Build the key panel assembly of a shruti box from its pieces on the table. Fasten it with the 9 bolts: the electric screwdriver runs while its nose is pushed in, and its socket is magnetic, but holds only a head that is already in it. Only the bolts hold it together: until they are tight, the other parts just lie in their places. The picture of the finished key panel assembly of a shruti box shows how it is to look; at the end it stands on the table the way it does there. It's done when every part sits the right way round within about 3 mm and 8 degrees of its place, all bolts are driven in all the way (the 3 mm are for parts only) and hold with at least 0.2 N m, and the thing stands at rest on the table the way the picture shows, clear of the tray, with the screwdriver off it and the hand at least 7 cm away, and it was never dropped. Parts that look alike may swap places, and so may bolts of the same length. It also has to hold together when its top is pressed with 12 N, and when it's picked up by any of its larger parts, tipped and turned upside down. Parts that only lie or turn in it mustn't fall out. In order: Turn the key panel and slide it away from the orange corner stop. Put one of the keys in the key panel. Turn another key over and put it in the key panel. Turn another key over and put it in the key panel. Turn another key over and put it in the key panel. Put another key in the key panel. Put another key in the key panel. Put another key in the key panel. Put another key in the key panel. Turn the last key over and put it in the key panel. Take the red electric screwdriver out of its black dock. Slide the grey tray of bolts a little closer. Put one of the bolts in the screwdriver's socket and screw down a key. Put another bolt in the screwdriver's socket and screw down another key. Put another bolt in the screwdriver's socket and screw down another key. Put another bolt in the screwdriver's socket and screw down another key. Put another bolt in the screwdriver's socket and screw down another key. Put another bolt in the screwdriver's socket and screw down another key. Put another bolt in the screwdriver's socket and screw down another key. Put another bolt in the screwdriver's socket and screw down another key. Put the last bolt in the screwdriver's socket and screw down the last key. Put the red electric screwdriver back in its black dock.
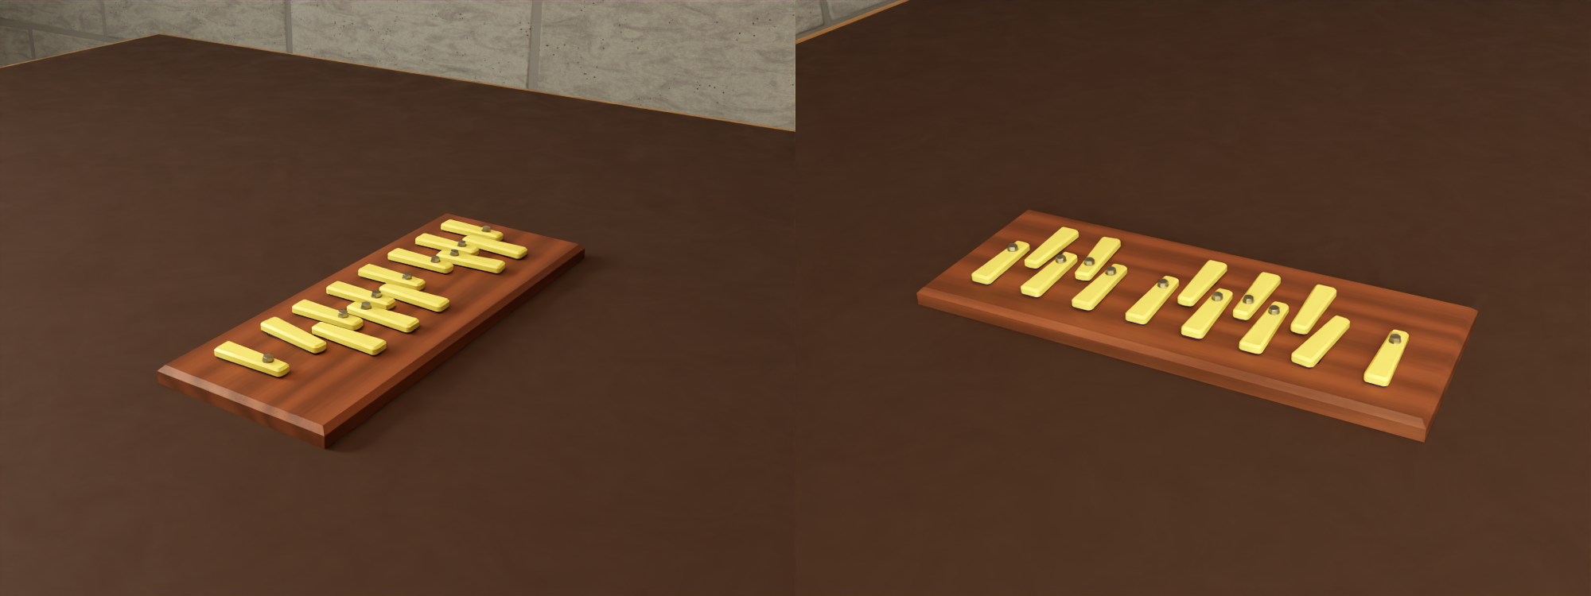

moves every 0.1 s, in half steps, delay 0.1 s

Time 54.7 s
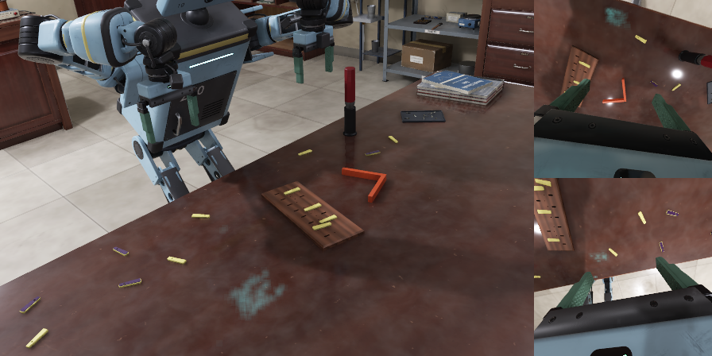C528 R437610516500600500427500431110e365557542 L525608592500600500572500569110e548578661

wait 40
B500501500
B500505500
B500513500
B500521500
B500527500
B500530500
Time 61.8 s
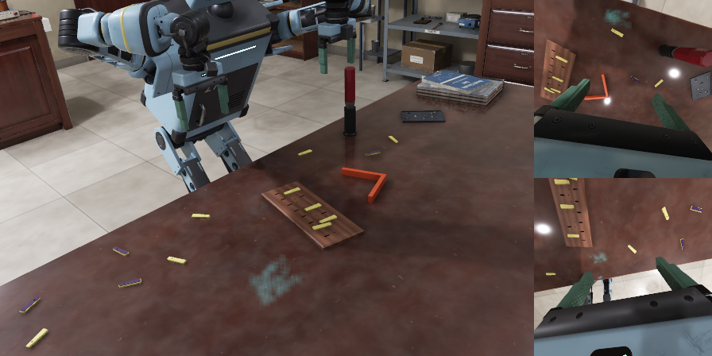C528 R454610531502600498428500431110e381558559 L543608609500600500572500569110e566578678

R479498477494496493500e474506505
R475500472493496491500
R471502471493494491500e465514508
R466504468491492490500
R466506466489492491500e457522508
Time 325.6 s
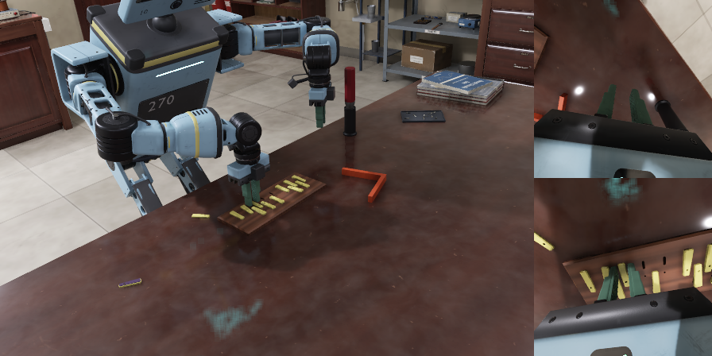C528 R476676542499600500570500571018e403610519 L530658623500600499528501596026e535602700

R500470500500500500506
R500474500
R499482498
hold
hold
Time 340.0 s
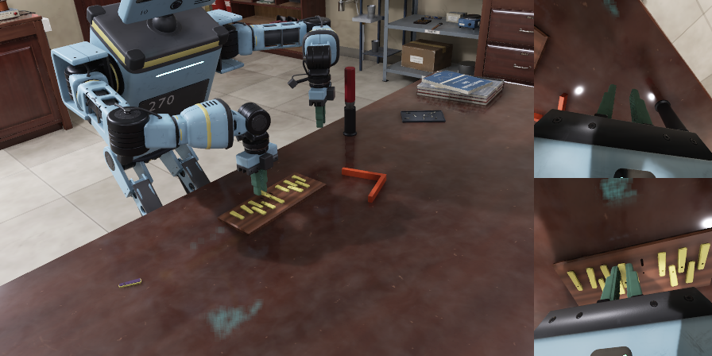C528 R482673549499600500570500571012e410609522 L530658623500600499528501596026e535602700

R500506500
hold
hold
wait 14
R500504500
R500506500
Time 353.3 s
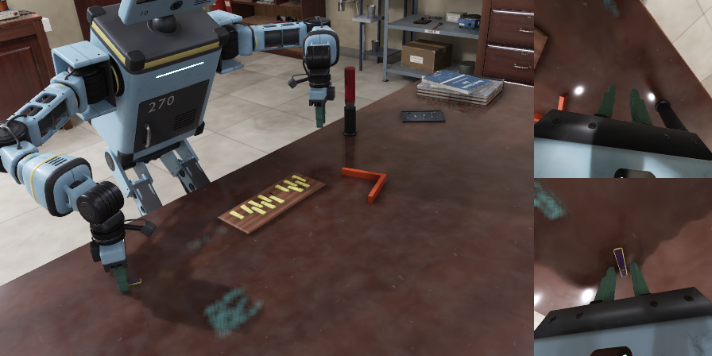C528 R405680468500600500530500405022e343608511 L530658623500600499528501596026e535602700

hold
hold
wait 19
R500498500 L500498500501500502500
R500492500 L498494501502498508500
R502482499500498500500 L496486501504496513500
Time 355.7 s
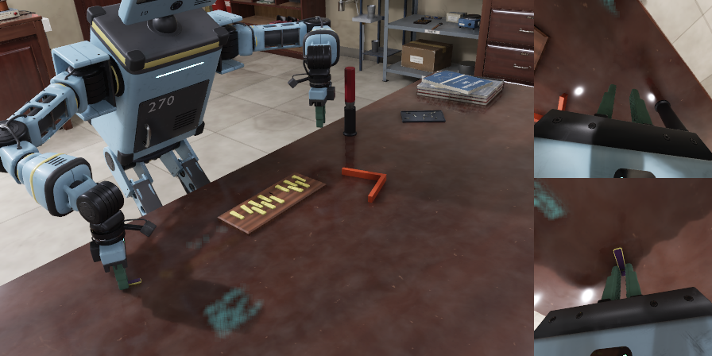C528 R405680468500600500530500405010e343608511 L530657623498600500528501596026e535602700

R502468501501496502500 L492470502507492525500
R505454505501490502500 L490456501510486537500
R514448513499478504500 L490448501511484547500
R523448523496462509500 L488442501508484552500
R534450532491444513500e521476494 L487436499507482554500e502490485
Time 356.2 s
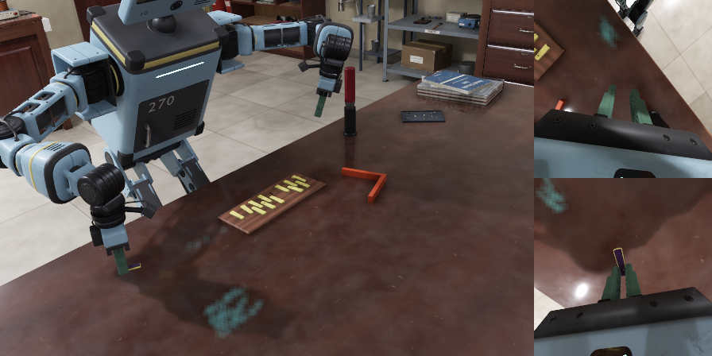C528 R407669470497600499542500409010e342605511 L528647623467594505517500598026e536601697

R542452540490432515500 L489434499507482554500
R547456543487428514500 L491432498505482548500
R549458542485426513500 L491430498504480543500
R551454542482424509500 L492422500501480535500
R553456541483424507500e520478497 L494422500499480527500
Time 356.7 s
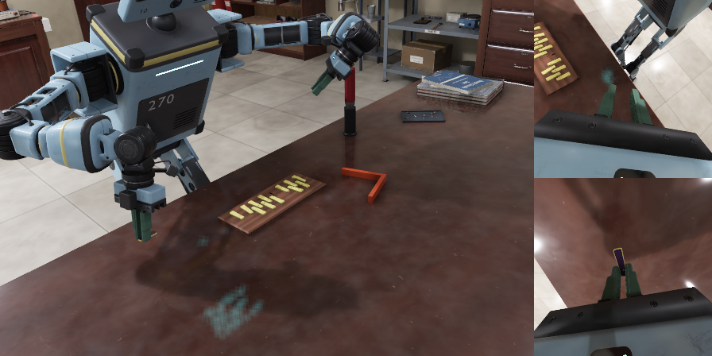C528 R419656481491598482589500455010e349600509 L525627623428570499499500600026e537600694

R555456541483424505500 L493424491498480523500
R557456542482426501500 L493432481498480521500
R560456543481424497500 L487448468496478522500
R562454543480424495500 L483462455496478522500
R562456543481424493500e500482500 L479478441496480522500e503502487
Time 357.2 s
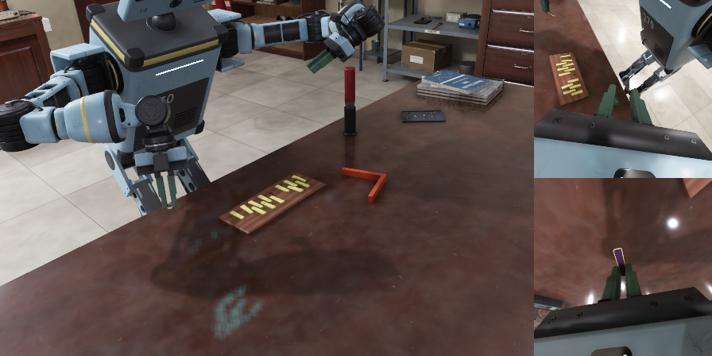C528 R435644493510592463597500526010e352595509 L523609618417552482479501598026e536597696

R563456547483424490500 L476488428493480521500
R562456549486426487500 L474492422493478521500
R564454551487424485500 L472494421493478521500
R560456552489424484500 L473494420491478519500
R559454554491424484500e492496502 L473494420491478519500e502512479
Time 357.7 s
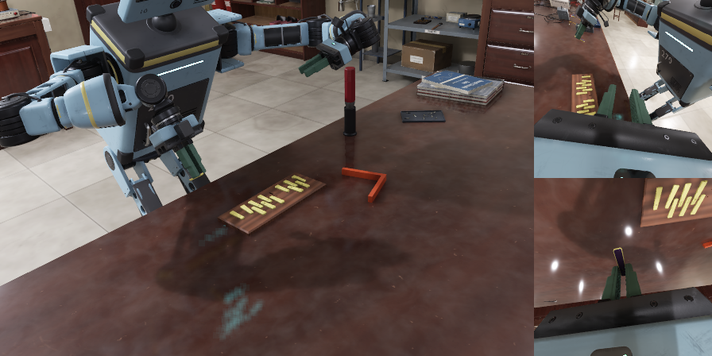C528 R451633505541585467561500579010e352592509 L516606600413536465462500593026e537600690

R557454557495422481500 L476494422489478520500
R557452557498424478500 L476496424488478518500
R555454555501428473500 L476496422488478518500
R554452558503432466500 L475494420488478516500
R555450562510440456500 L474496422488478516500
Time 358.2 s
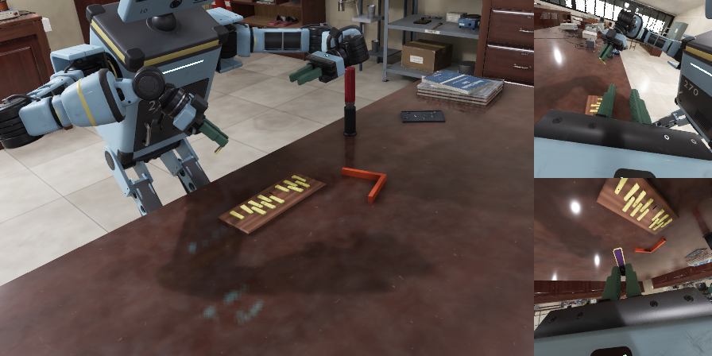C528 R468619522570571508488500599010e353593508 L509604576419514444443500582026e538605683

R555448563517448450500 L474496428487480514500e500522469
R555444562524452444500e535564499 L473496435489484511500
R554444560530456444500 L474496445492488508500
R552446554533462447500 L474496458495492505500
R549456549532468458500 L474500468
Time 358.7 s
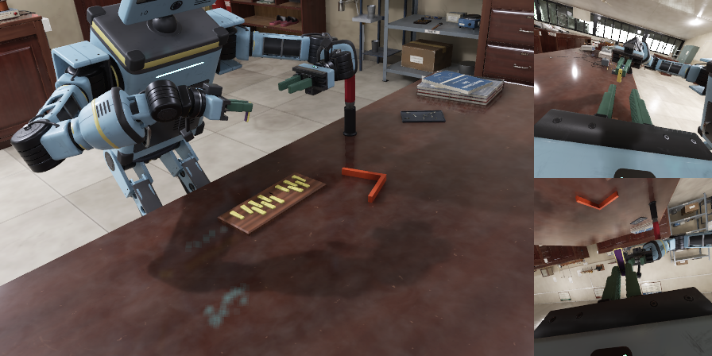C528 R482604539580526554444500583010e362608508 L502603559427500432432499573026e537611673

R541468542525476470500 L475502476498498501500
R533482534515484481500 L480502481
R521492523508492492500 L484500486
R512498513 L492500492
R506500507 L495500497
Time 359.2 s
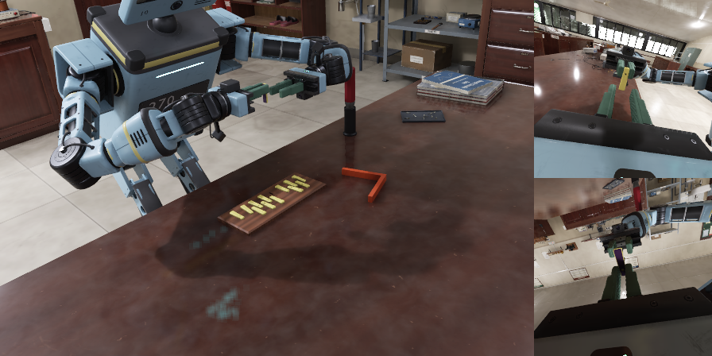C528 R491597548572500569431500572010e378623513 L497603553428499431431500572026e537612668

R501500502500500500500
hold
hold
hold
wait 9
L497502497
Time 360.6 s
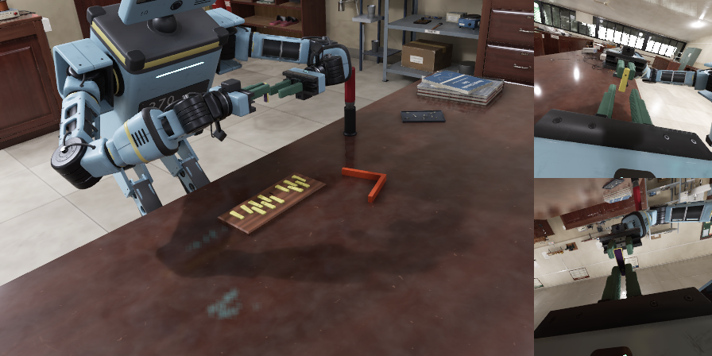C528 R491597548572500569431500572010e379623513 L496603553428499431431500572026e537612667

L493502491
L488502487
L483502482
L481504483
L481502483
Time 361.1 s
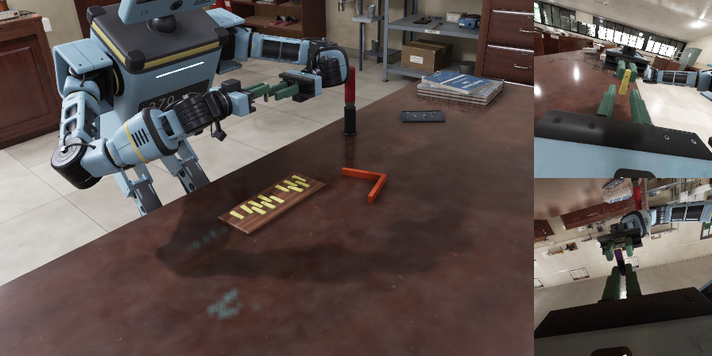C528 R491597548572500569431500572010e379623513 L493604549428499431431500572026e536613665

L486500487
L492500494
hold
hold
L500500500500500500474
hold
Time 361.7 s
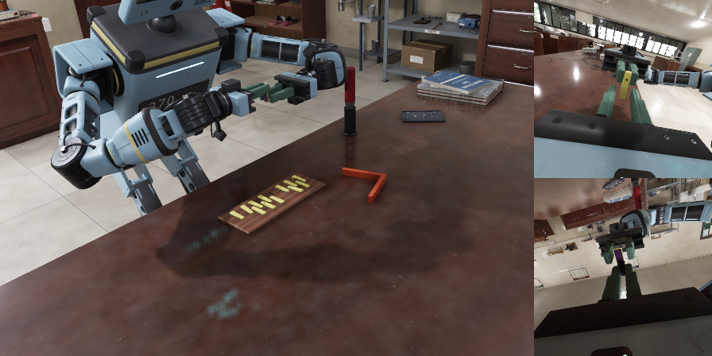C528 R491597548572500569431500572010e379623513 L491604547428499431431500572026e536613662

hold
hold
hold
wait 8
R501500502500500500516
hold
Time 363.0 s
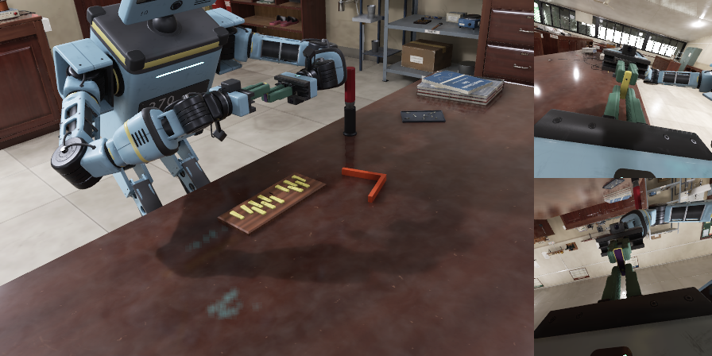C528 R491597548573500569431500573010e379623513 L491604547428499431431500572012e536613662

hold
hold
R499500498
R494500493
R486502487
R479502479
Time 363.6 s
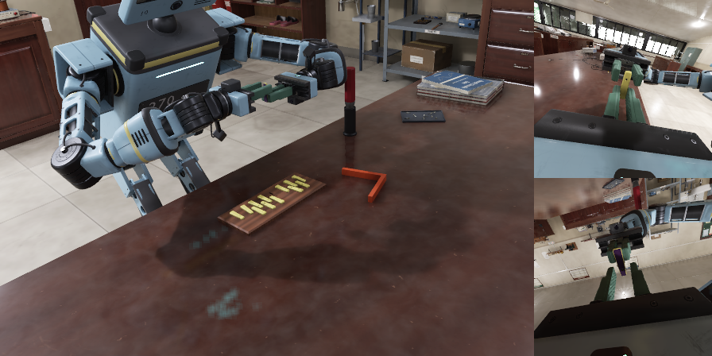C528 R491597548573500569431500573026e379623513 L491604547428499431431500572012e536613662

R476500475
R477498477
R481498485
R491500490
hold
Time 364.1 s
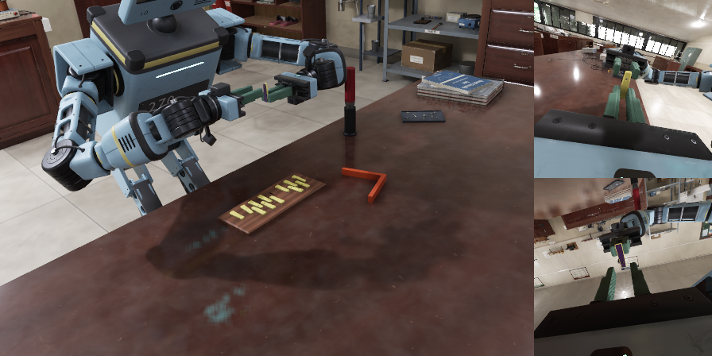C528 R485597542573500569431500573026e373624512 L491604547428499431431500572012e536613662

R500500500
hold
hold
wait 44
R498502499499500502500 L500502500503502497500
R495506497495502505500 L498506501508506492500
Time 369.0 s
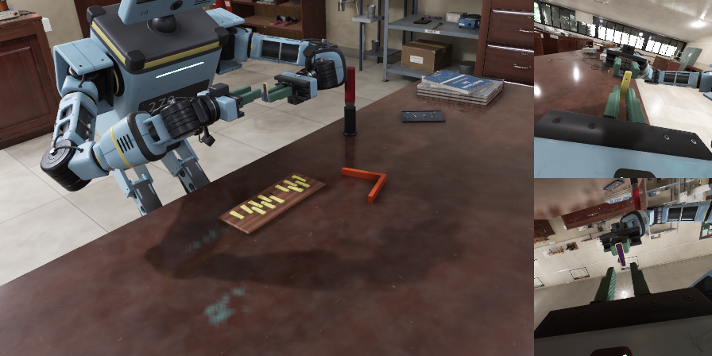C528 R485597542572500569431500572026e373624512 L491604547428500431431500572012e536613662

R488514493491508511500 L497512503514510484500e503452489
R478526489485512519500 L497522505523516471500
R469532486478514525500 L498526507532522458500
R464540483474518532500 L496534507537528448500
R461544478473520537500 L499536511538530442500
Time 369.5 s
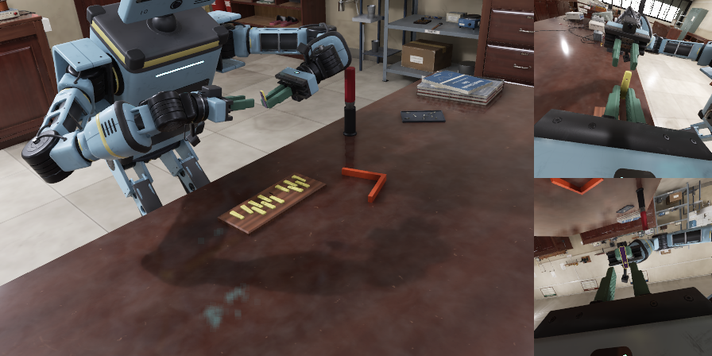C528 R480604539577522560439500579026e365616510 L490609549423532446443501582012e536599657

R458546476473520539500 L501536512535530438500
R456544477474520541500 L506534513532528437500
R454542478476520542500 L507532510528524436500e455424442
R454542478478520541500 L508534506524514444500
R455542479480520541500e494458500 L507540504518494453500
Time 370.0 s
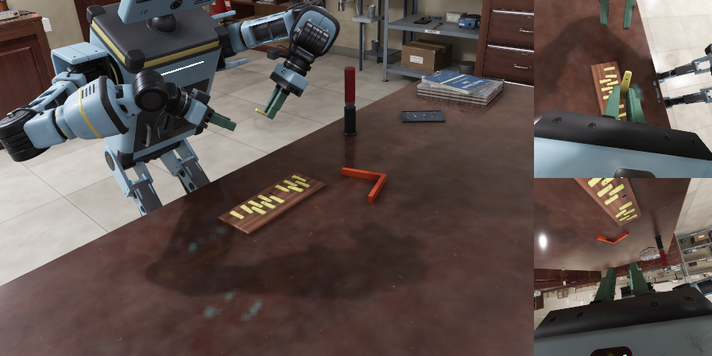C528 R469615534572558538453500588026e355601508 L490618551443579478464500593012e526578640

R453540480483520542500 L502548501515472465500e478460489
R451538481483520544500e509470502 L500550500512450476500
R453536482485516542500 L497550497510436483500
R451548482488510539500 L496564501509428489500
R449544481490502532500 L498562501510426491500
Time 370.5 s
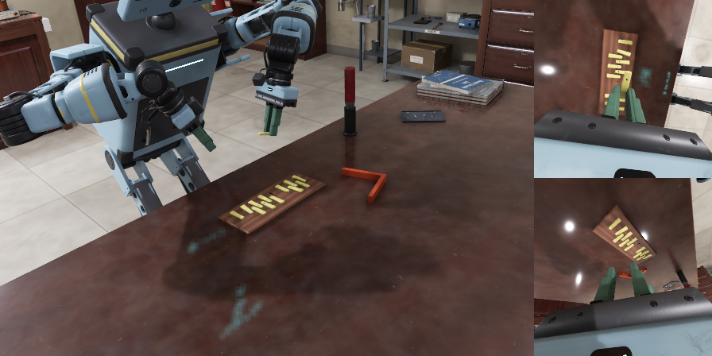C528 R455627528545588513471500596026e355592508 L491633552479596480432500573012e520566636

R447540482492492525500 L499556502510424493500
R445540482493484521500 L499556504513424494500e473494472
R445542480493480519500e476506503 L499556504513424496500e479512469
R445542482494478516500 L499558504514426498500e484522467
R445538482494478514500 L495560505513426501500
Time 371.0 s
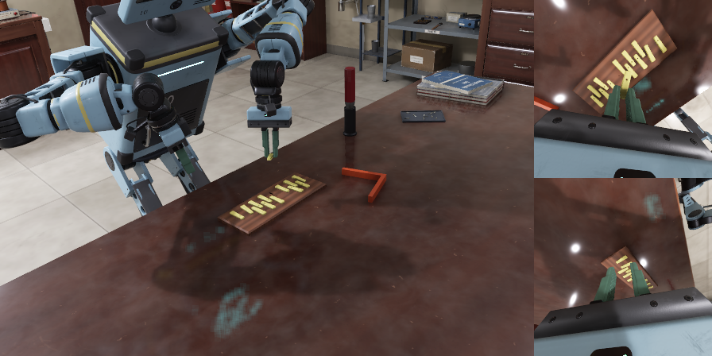C528 R440639522524597510461500592026e351593509 L491649552498599484401499510012e514564630

R445540480492478515500 L493562506513424501500
R444542478492478515500 L490562507513424503500e486536466
R442542479492478515500 L490556507512428505500
R447542480492478515500 L494556508510438506500
R450540483491480513500 L497548503507454504500
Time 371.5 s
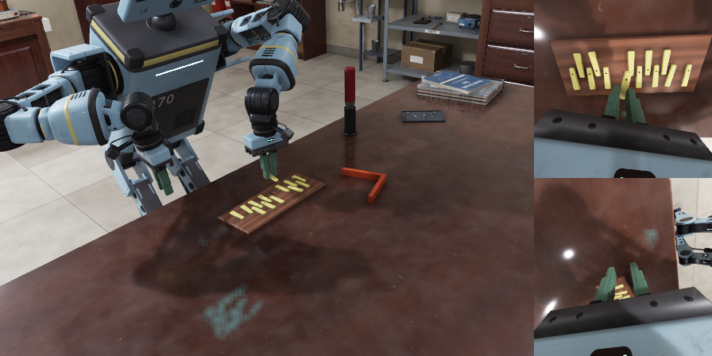C528 R424650517509599506442500582026e343595510 L489666554502600497417500444012e509572620

R454534486491482511500 L496540501505470505500e506538490
R463528487492486508500e483506505 L498530501501482504500
R479520491495490505500 L500520500
R486512496497494505500 L499512502
L501494498499500498500
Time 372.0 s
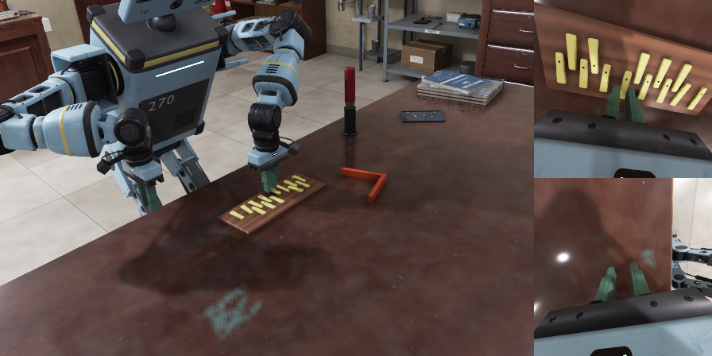C528 R415657514500600501431500573026e338598512 L488674555499600500430499428012e510581618

L501502502
hold
hold
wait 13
L500502500
L500504500
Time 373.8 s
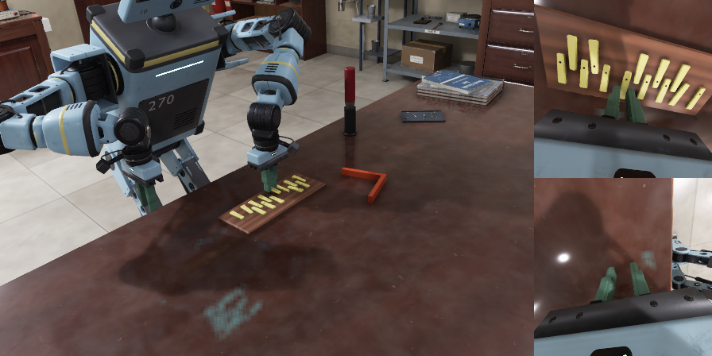C528 R414657513499600500431500573026e338598512 L488674555500600500430500428012e510580618

L500508500
L500512500
L500512500
L500510500
L500506500
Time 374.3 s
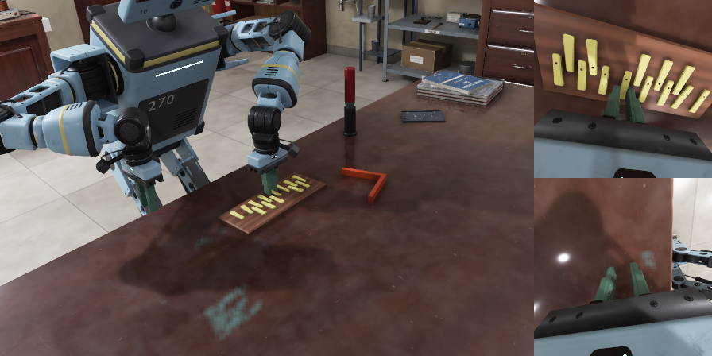C528 R414657513499600500431500573026e338598512 L488677555500600500430500428012e509581617

L500504500
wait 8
L500502500500500500514
L500502500500500500506
hold
hold
hold
hold
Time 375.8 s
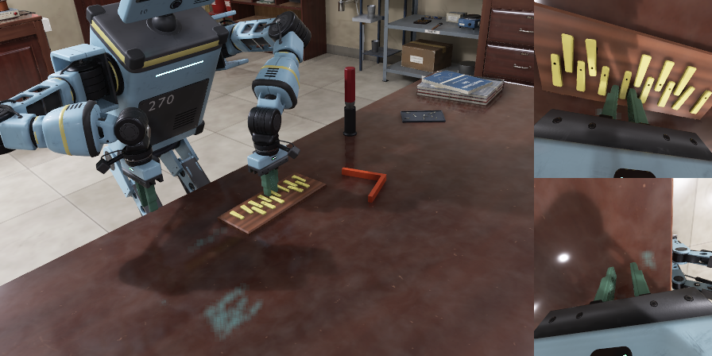C528 R414657513499600500431500573026e338598512 L488678555500600500430500428018e509582617

L500498500
L500492500
L499482498500500500505
L498472499
L498470499500500500503
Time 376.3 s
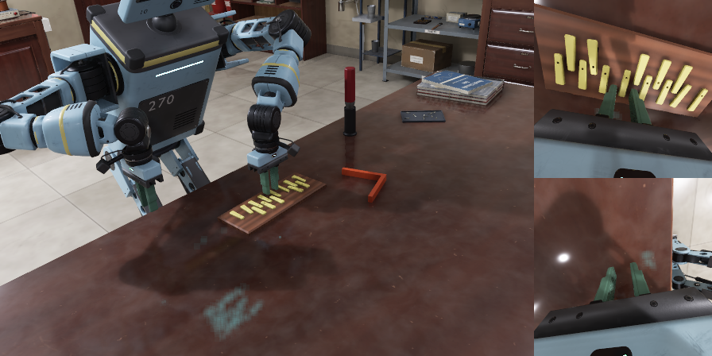C528 R414657513499600500431500573026e338598512 L488675555500600500430500428023e509581617

L500472500
L500478500
L500488500
hold
hold
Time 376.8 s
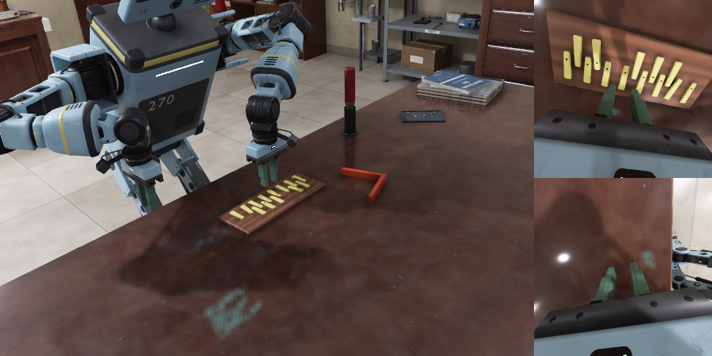C528 R414657513499600500431500573026e338598512 L488669555500600500430500428026e510577619

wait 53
R505496505500498500500 L500492500
R511492509500496500505 L500480500
R519484517500492500500 L500458500
R527478523500490500500 L500436500
R531472529500488500500 L501416502
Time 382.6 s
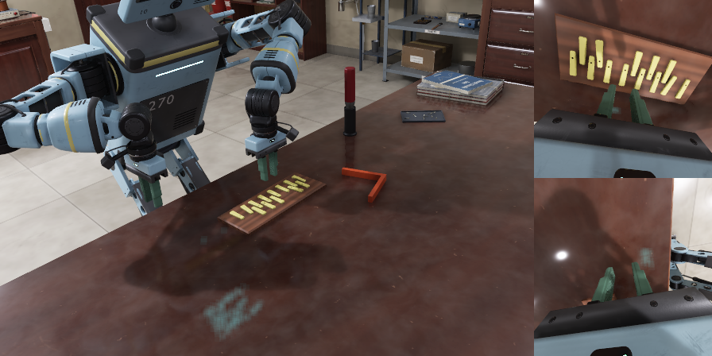C528 R418655516499600500428500570031e340597511 L488663554500600500430500428026e510575620

R534468534500486500500 L501404504
R536466538500484500500 L499396502
R536466540500484500505 L498394501e488448522
R538468539500484500500e546480493 L500396500
R538468539500484500504 L502394499
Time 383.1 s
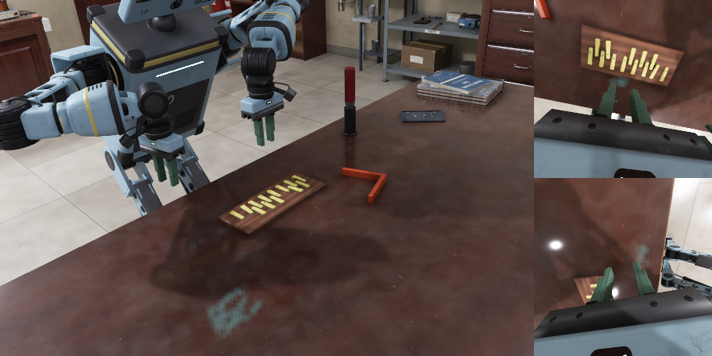C528 R426647525500600500420500560035e351594509 L488638555500600500430500428026e509561626

R538466539500486500500 L507402504
R538468539502486499500 L513418515
R537466537500486500500 L523436531e521488538
R536468538500484500505 L538456547e541502551
R537468537500484500500 L552480566e557516563
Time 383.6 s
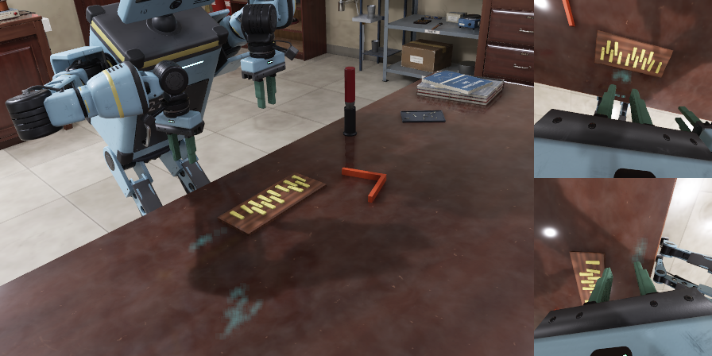C528 R437637536499600500412500547043e365589508 L492613560500600500430500429026e509552634

R539464537500486500500 L561494576
R537466537500486500500 L563500582e556522582
R536466538502484499505 L563496584
R536466538500484500500e547474514 L563498584
R537468537500484500500 L563498584
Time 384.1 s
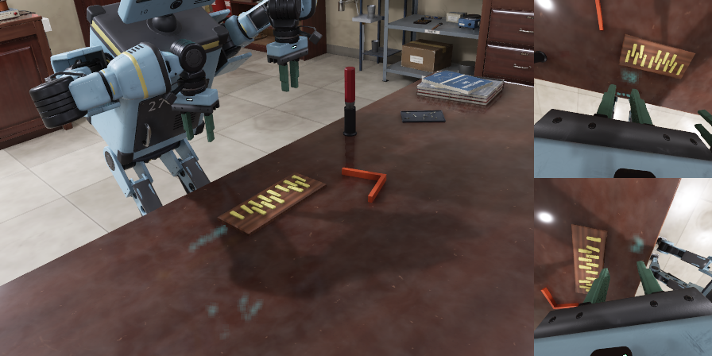C528 R447629546500600500406500535049e379584510 L507611579500600499430499429026e524557655

R537468535500484500500 L563500584e534538586
R537466535500486500505 L564500586
R539464535500486500500 L564500588
R534464534500486500500 L559496585
R530470531500486500500 L553500577
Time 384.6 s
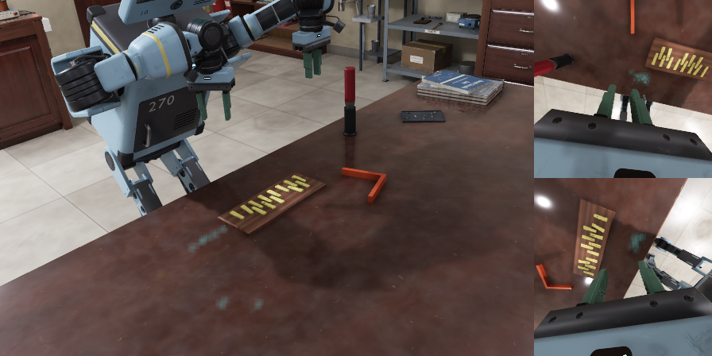C528 R457619556499600500402499521054e393578516 L524610603500600499430499429026e532565679

R526474526501488498500 L547502564
R517482518501492498500 L535502544
R511490511500496500505 L522500525
L509500510
hold
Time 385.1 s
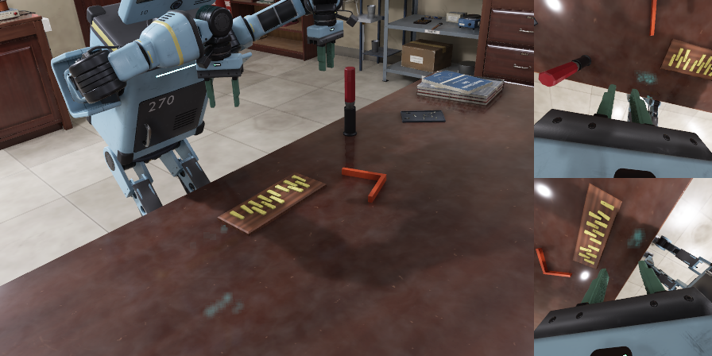C528 R463613562500600500401500512054e400574520 L535610618500600500430500429026e532571693

hold
R500500500500500500505
R500500500500500500497
hold
hold
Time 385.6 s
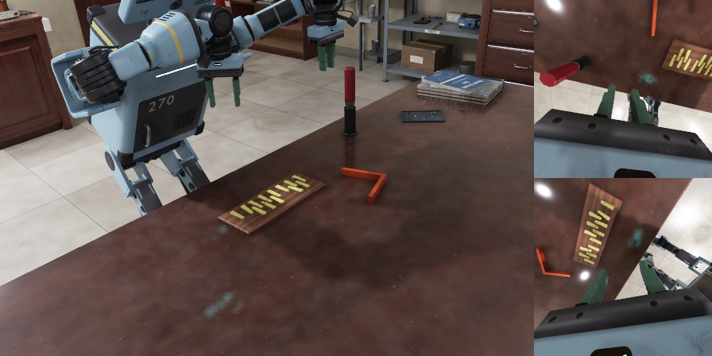C528 R463613562500600500401500512056e401574520 L535611618500600500430500429026e532571694

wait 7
B500502500
B500505500
B500508500
B500511500
B500513500
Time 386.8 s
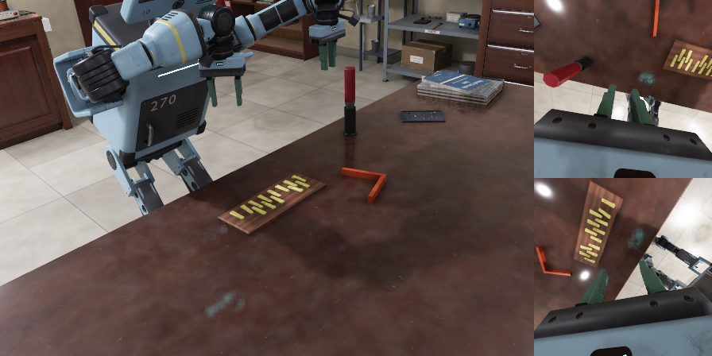C528 R465613564500600500401500512056e402574521 L537610620500600500430500429026e534571695

B500516500
B500518500
B500520500
B500522500
B500524500
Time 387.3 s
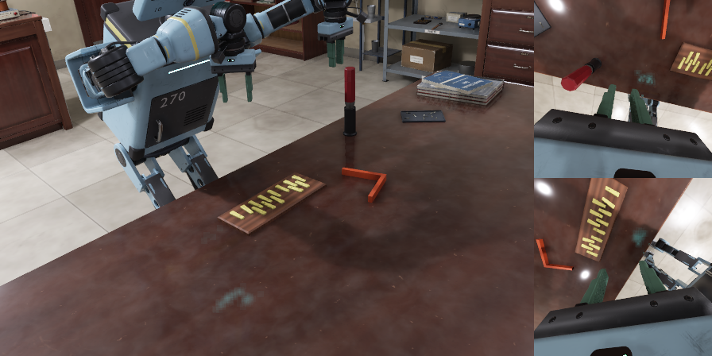C528 R472613570500600500401500512056e409574528 L544611626500600500430500429026e540571701

B500526500
B500528500
B500530500
B500532501
B500533501
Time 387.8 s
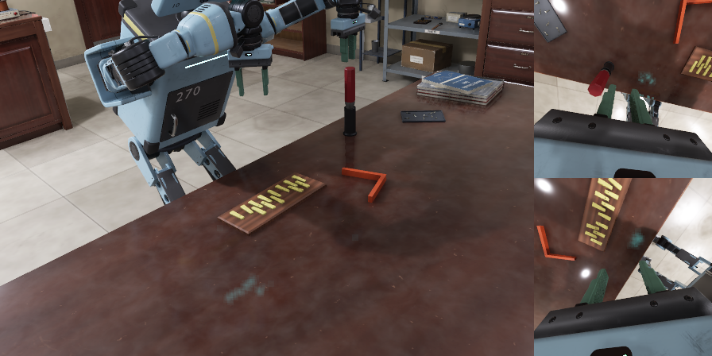C528 R483613581500600500401500512056e419574538 L555610637500600500430500429026e551571711

B500534500
B500535500
B500537500
B500538500
B500539500
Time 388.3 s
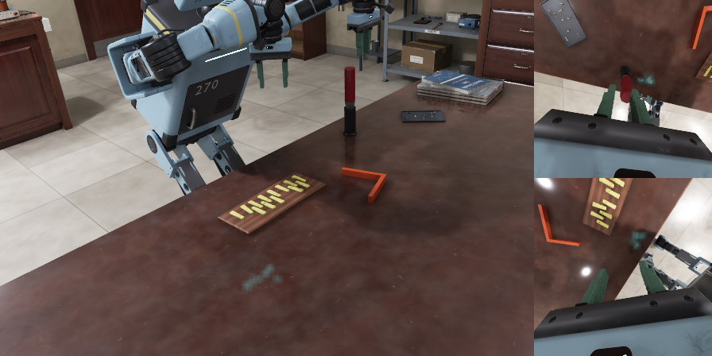C528 R497613594500600500401500511056e433574551 L569610650500600500430500429026e565571725

B501539500
B501540500
B500540500
B500540500
B500539501
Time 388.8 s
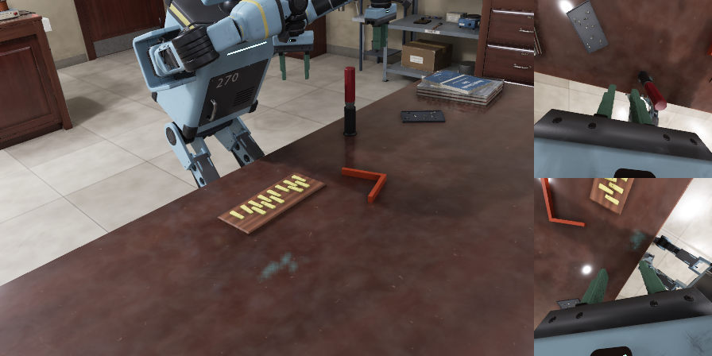C528 R513613609500600500401500511056e449574566 L585611665500600500430500429026e581571740

B500539501
B500539500
B500538500
B500537500
B500536500
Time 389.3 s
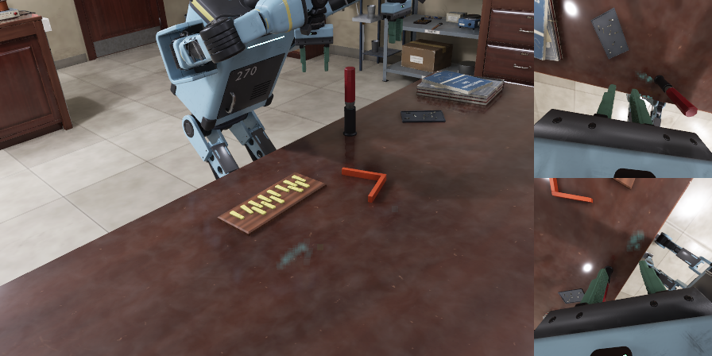C528 R527613623500600500401500511056e465574581 L599611679500600500430500428026e596571755

B500535500
B500534500
B500533500
B500532500
B500530500
